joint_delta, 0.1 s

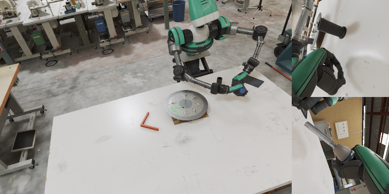R joints 68 12 -39 56 108 -45 -111, 731 41 93, 65 51 -57, -20 83 52, 0, tips 35 64 103, 20 37 69, 6 36 69, -9 32 64, -22 30 62. L joints 99 53 -99 100 114 -40 -79, 560 104 13, 40 -11 -91, 21 98 -2, 0, tips 18 -39 106, 19 -52 108, 7 -45 63, -10 -43 56, -22 -42 51. Torso joints 150. Base. Camera 1561 -770 1064, -75 12 -66, 26 96 -13

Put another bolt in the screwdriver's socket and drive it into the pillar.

R492464501466500511489500t499502499i500507487m501507488r498510490l501509486 L463494542470547465357500t501494497i501506497m500500500r500500500l500500500
